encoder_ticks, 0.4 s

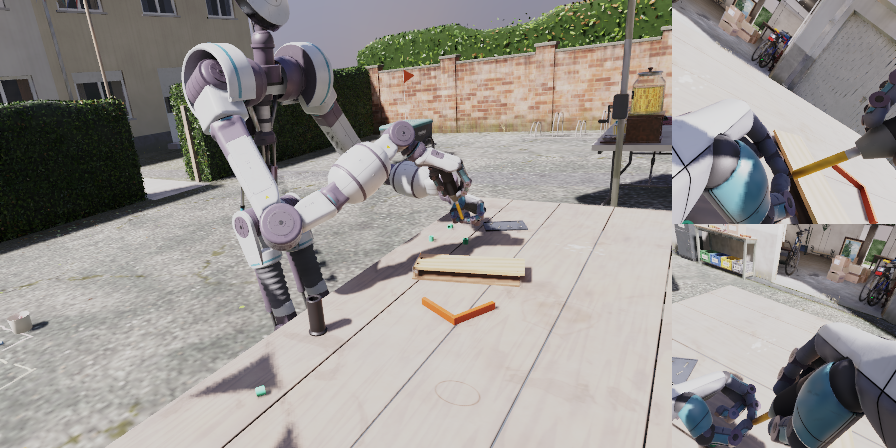R joints 39 10 -54 112 12 -79 60, 556 213 985, 1 36 -93, 98 17 8, 25, tips 22 35 152, 33 80 154, 9 82 153. L joints 0 38 -7 96 104 -36 2, 572 260 862, 11 -92 -37, -99 -12 2, 0, tips 25 -50 133, 28 -66 135, 9 -55 85. Torso joints 569. Base. Camera 1133 -1066 1352, -61 73 -31, 78 61 -11
2486,2166,1428,3324,2183,1144,2730,25,22,35,152,33,80,154,9,82,153,2054,2484,1970,3138,3237,1638,2074,0,25,-50,133,28,-66,135,9,-55,85,569,0,0,2048

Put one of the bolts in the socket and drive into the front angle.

2487,2166,1429,3326,2184,1142,2729,11,24,63,143,31,69,150,8,70,149,2057,2471,1976,3114,3249,1625,2044,0,25,-52,132,28,-64,134,9,-55,85,569,0,0,2048
